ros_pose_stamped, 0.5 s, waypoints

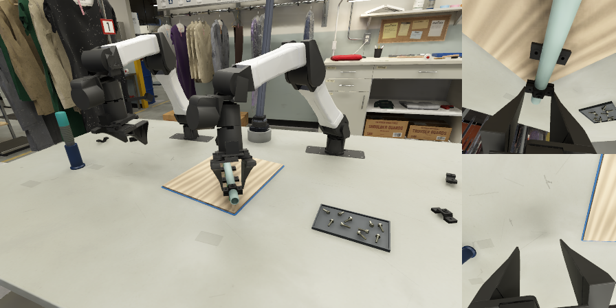R 399 -296 114, -7 0 -100, -1 100 0, 75. L 471 60 54, 30 16 -94, -46 89 0, 48. Camera 971 268 381, -84 -35 -41, -37 93 -4
right_pose: {position: {x: 0.3988, y: -0.2961, z: 0.1144}, orientation: {x: 0.007, y: -0.999, z: -0.001, w: 0.034}}
right_gripper: {position: 0.0750}
left_pose: {position: {x: 0.4715, y: 0.0602, z: 0.0539}, orientation: {x: -0.232, y: 0.957, z: 0.043, w: 0.169}}
left_gripper: {position: 0.0484}

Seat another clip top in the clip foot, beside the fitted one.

right_pose: {position: {x: 0.3987, y: -0.2960, z: 0.1144}, orientation: {x: 0.007, y: -0.999, z: -0.001, w: 0.034}}
left_pose: {position: {x: 0.4706, y: 0.0606, z: 0.0549}, orientation: {x: -0.232, y: 0.957, z: 0.044, w: 0.167}}
left_gripper: {position: 0.0634}
